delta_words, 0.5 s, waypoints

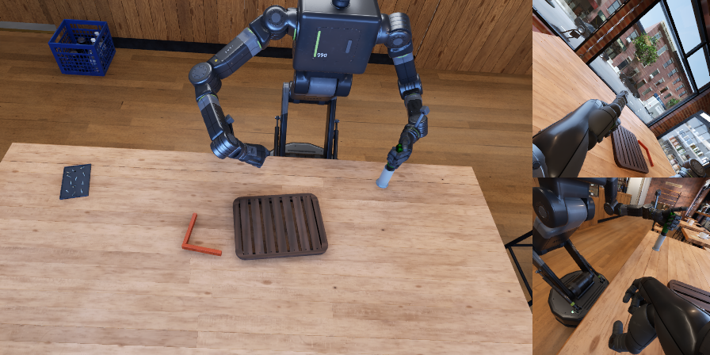R 10 1056 900, -4 92 39, 100 0 10, 21, tips 17 22 107, 17 72 108, 6 43 74, -10 40 66, -21 39 59. L 460 933 848, -97 -1 -23, -23 1 97, 0, tips 65 -95 79, 22 -51 82, 5 -50 82, -12 -50 83, -30 -59 85. Base. Camera 1881, 4 79 61, 100 -6 0

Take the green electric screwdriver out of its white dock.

R right 1 up 1 ccw 1 close 1t500500500i500501500m500500499r500500499l500500500 L right 3 up 31 away 1 tipright 1t499500500i500501497m500501496r500502497l500502499 B500500500
